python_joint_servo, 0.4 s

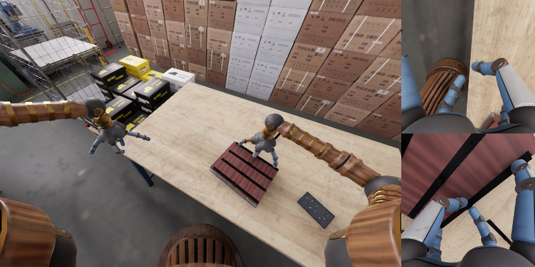R joints 69 63 -100 110 61 -91 84, 587 -345 64, -1 0 -100, 74 -67 0, 11, tips 0 -15 178, 118 0 176, 0 16 178, -117 0 175. L joints 71 100 -114 114 89 -64 -121, 569 435 166, -1 1 -100, 95 31 0, 28, tips 0 24 179, 146 0 157, 0 -24 179, -146 0 157. Torso joints 355. Base. Head 0 50. Camera 113 1 835, 64 0 -77, 0 -100 0
right.servo_j([1.213, 1.100, -1.742, 1.918, 1.073, -1.587, 1.475])
right.gripper.move(0.011)
right.move_thumb(0.000, -0.015, 0.178)
right.move_index(0.118, 0.000, 0.176)
right.move_middle(0.000, 0.016, 0.178)
right.move_ring(-0.117, 0.000, 0.175)
left.servo_j([1.234, 1.749, -1.998, 1.994, 1.560, -1.113, -2.105])
left.gripper.move(0.028)
left.move_thumb(0.000, 0.024, 0.179)
left.move_index(0.146, 0.000, 0.157)
left.move_middle(0.000, -0.024, 0.179)
left.move_ring(-0.146, 0.000, 0.157)
torso.move(0.355)
base.move(0.000, 0.000, 0.000)
head.move(0.001, 0.874)

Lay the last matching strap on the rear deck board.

right.servo_j([1.212, 1.099, -1.742, 1.921, 1.072, -1.589, 1.478])
right.gripper.move(0.012)
right.move_thumb(0.000, -0.016, 0.179)
right.move_index(0.120, 0.000, 0.175)
right.move_ring(-0.119, 0.000, 0.175)
left.move_index(0.145, 0.000, 0.158)
left.move_ring(-0.145, 0.000, 0.158)
head.move(-0.002, 0.875)
